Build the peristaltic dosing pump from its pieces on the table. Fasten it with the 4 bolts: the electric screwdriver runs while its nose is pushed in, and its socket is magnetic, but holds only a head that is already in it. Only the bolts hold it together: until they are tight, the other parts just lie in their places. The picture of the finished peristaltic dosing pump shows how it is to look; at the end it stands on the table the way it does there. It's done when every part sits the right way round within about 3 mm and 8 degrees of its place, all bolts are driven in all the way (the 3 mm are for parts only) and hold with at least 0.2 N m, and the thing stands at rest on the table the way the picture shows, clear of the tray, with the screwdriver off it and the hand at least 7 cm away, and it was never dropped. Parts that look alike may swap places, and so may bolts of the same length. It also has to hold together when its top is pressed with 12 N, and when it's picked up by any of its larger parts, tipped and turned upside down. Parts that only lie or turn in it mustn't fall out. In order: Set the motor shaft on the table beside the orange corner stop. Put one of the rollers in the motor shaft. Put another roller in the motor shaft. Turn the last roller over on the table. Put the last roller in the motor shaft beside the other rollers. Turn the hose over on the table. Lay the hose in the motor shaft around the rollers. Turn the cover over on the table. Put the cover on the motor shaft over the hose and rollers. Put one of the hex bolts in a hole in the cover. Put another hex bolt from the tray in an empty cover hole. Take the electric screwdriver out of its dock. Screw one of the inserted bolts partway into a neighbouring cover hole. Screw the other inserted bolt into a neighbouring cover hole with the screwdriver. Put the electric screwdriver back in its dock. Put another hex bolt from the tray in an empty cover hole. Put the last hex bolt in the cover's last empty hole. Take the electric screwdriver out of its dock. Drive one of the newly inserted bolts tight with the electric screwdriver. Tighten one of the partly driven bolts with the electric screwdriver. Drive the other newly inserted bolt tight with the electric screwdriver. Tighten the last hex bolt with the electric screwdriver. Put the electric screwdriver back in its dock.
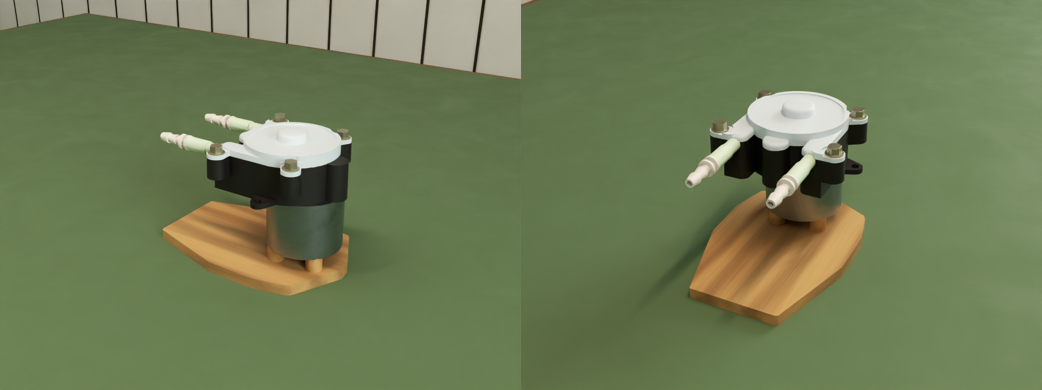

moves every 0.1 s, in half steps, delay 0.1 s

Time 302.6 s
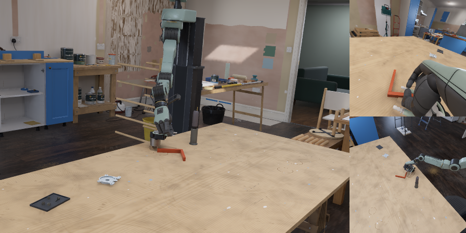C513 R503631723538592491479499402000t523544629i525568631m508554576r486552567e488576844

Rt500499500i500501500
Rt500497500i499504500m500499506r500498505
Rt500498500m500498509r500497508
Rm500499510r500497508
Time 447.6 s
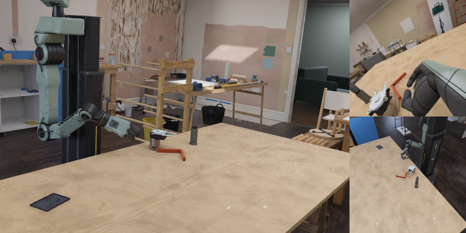C513 R460624703566547559564506424001t522542628i524571631m507552589r487548580e341639736

hold
hold
hold
hold
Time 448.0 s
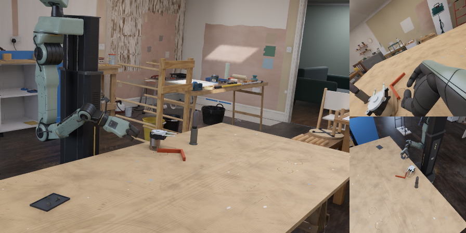C513 R460624703565547559564506424001t522542628i524571631m507552589r487548580e340639735

hold
hold
hold
hold
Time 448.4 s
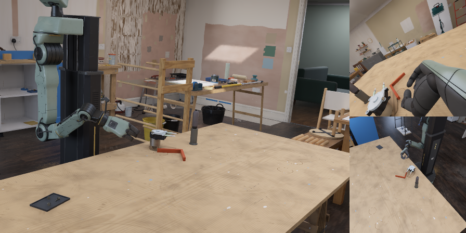C513 R460624703565547559564506424001t522542628i524571631m507552589r487548580e340639735

hold
hold
R495502490499504502500
R486504474500510504500
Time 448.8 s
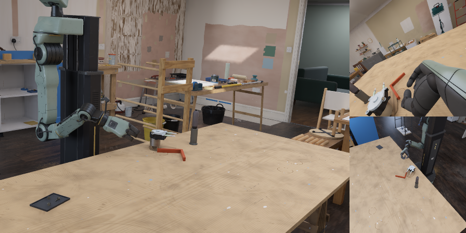C513 R460624702566547559564506424001t522542628i524571631m507552589r487548580e340639735

R479506454502518507500
R472508436502524511500
R468508426501528513500
R467508417501532515500
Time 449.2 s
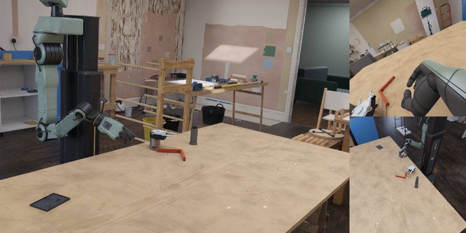C513 R455626691570551549552511415001t522542628i524571631m507552589r487548580e340639735

R466510415503532516500
R464510414503532516500
R464510414500534517500
R464510414500534517500
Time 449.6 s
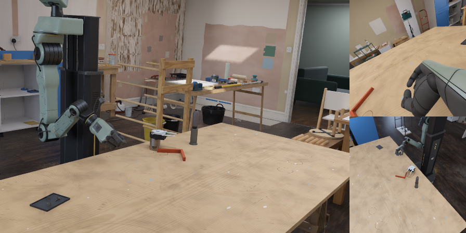C513 R447628671574559533528517406001t522542628i524571631m507552589r487548580e343640733

R464510412503534516500t500501500
R467510411503534516500
R468510409500534517500
R465508410500534517500
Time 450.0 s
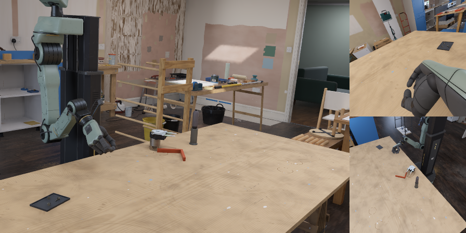C513 R440631651573567515502521402000t522542629i524571631m507552589r487548580e348639727

R462508411502534518500
R464506412502534518500
R464506412500534517500
R464508414500534517500
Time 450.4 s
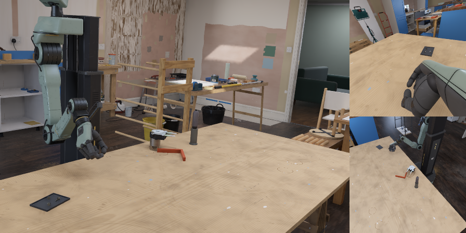C513 R431633631566575499475521406000t522543629i524571631m507552589r487548580e355637717

R464512414503534516500i500499500
R464512412503534516500
R467510411500534517500
R465508410500534517500
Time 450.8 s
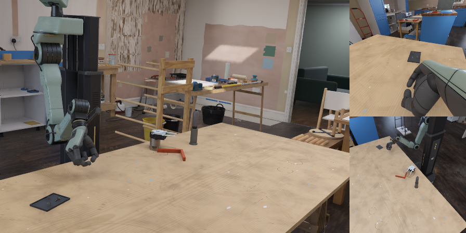C513 R423636612555582485450519416000t522543629i524570631m507552589r487548580e362634707

R464508412502534518500
R464510414502534518500
R466510413500534517500
R467508411500534517500
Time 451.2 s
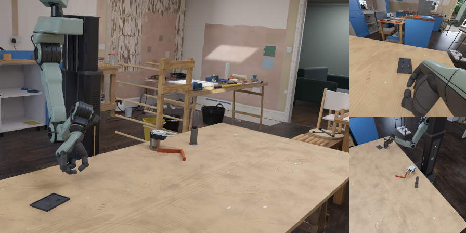C513 R415638592539588475428512431000t522543629i524570631m507552589r487548580e369628694

R467508411501534515500
R469508418501532515500
R471508423501530515500
R473506430500528513500
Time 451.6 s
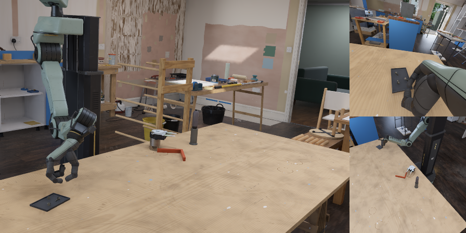C513 R408640573522592469413504451000t522543629i524570631m507552589r487548580e376618680

R476504438500524513500
R483504449500518511500
R489502460500514506500
R493500478499508504500
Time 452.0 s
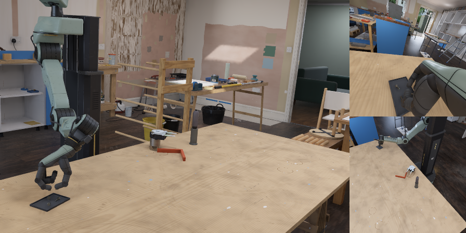C513 R403642560509594467406497466000t522543629i524570631m507552589r487548580e381605667

hold
hold
R500498500500500500500
hold
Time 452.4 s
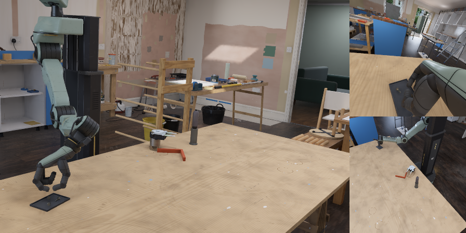C513 R402642558508594466405496468000t522543629i524570631m507552589r487548580e382601665

hold
R500500500
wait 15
R501502498
R501510492
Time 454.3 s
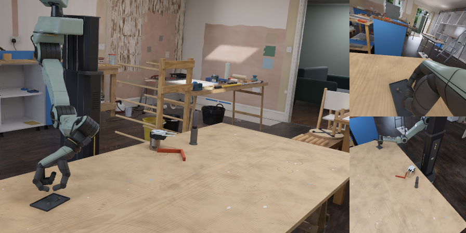C513 R402642558507594466405496468000t522543629i524570631m507552589r487548580e382601665

R503520482
R503528475
R502530477
R501526485
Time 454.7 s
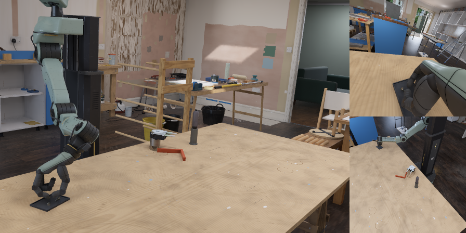C513 R403647554507594466405496468000t522543629i524570631m507552589r487548580e383597662

R501522492
R501514498
hold
hold
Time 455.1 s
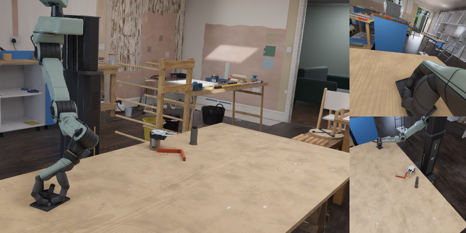C513 R403651552507594466405496468000t522543629i524570631m507552589r487548580e384594659

hold
hold
hold
R500502500
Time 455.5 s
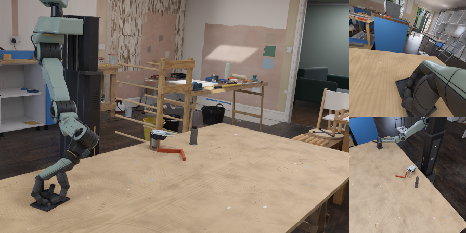C513 R403651552508594466405496468000t522543629i524570631m507552589r487548580e384594660

hold
R499502502
R499502502
hold
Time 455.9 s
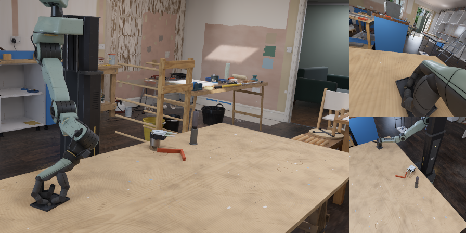C513 R403652553508594466405496468000t522543628i524570631m507552589r487548580e384594660

R500504500
hold
R500500500
Rt500500501
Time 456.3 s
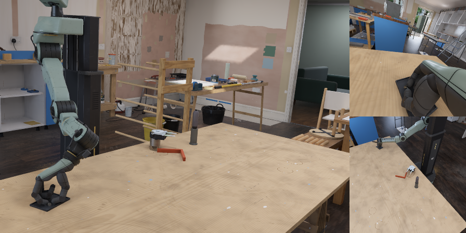C513 R403652552508594466405496468000t522543628i524570631m507552589r487548580e384594660

hold
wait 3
Rt500501500i500498500
Rt500505500i501495500
Ri501495500
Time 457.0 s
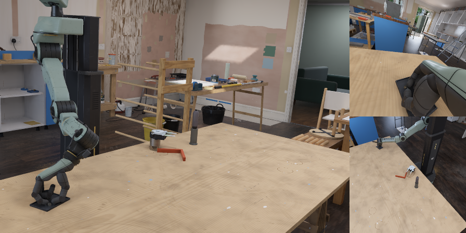C513 R403651552508594466405496468000t522544629i524570631m507552589r487548580e384594660

Ri501494500
R498500499t500504500
Rt500500499i500498498r500500499
Rt500503498i500497497m501500497r500500497
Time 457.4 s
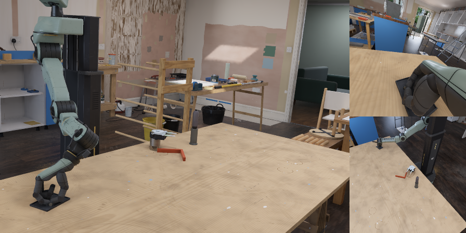C513 R403651552508594466405496468000t522548629i525565632m507552589r487548580e384594660

Rm501500496r500500496
Rt501505498i501495498
Rm500500496r500500496
Rt501506497i501494497m500500496
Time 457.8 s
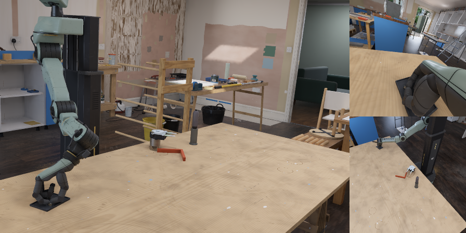C513 R403652552508594466405496468000t522548628i525565631m508552585r487548576e384594660

Rm500500496r500500497
Rm500500496r500501497
Rm500500496r500501497
R500502500r500501497
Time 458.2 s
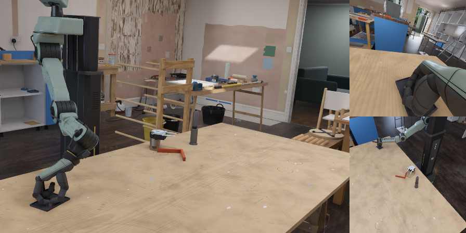C513 R403652552508594466405496468000t522548629i525565631m508552580r487549572e384594660

Rm500501497r500501497
hold
Rm500501498r500501498
R500500500m500501499r500502499
R500496500
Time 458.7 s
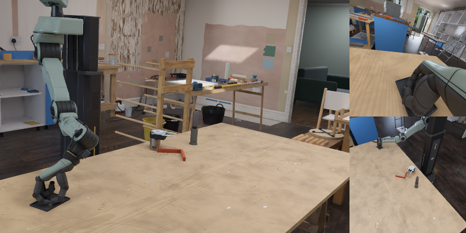C513 R403652552508594466405496468000t522548628i525565631m508553577r487550568e384594660

R499490502r500501499
R499486502
R500486500
R501490498
